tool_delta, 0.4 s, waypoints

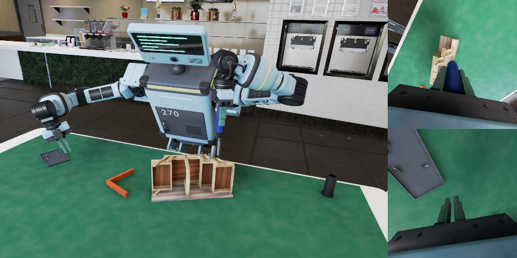R -569 554 1057, 30 95 8, 80 -29 53, 9. L 107 312 852, 1 100 0, 13 0 -99, 28. Base. Camera 1386, 1 38 93, 100 -3 0

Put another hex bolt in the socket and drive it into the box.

R561437489524515452501 L500500499500500500472 B500499500
